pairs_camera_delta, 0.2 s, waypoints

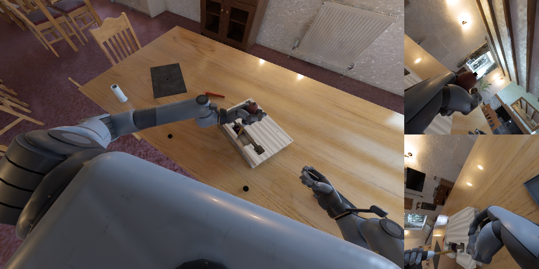R 378 137 523, -75 -59 30, 55 -29 79, 0, tips 18 39 107, 24 50 109, 6 43 72, -13 41 64. L 220 -46 494, 77 55 -34, -64 70 -32, 0, tips 38 -59 105, 24 -37 70, 6 -36 69, -12 -33 63. Base. Head 21 62. Camera 647, 0 -47 -88

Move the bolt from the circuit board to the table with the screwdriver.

R: position x=+0 y=+0 z=+0 thumb thumb_x=+0 thumb_y=+0 thumb_z=+0 index index_x=+0 index_y=+0 index_z=+0 middle middle_x=+0 middle_y=+0 middle_z=-1 ring ring_x=+0 ring_y=+0 ring_z=+0 | L: position x=-8 y=+5 z=-3 rotation rx=+0.5 ry=+4.1 rz=+8.3 thumb thumb_x=-1 thumb_y=-3 thumb_z=-2 index index_x=-2 index_y=-7 index_z=-13 middle middle_x=+3 middle_y=-11 middle_z=-9 ring ring_x=+2 ring_y=-11 ring_z=-11 | base forward=+0 left=+0 turn_left=+0.0
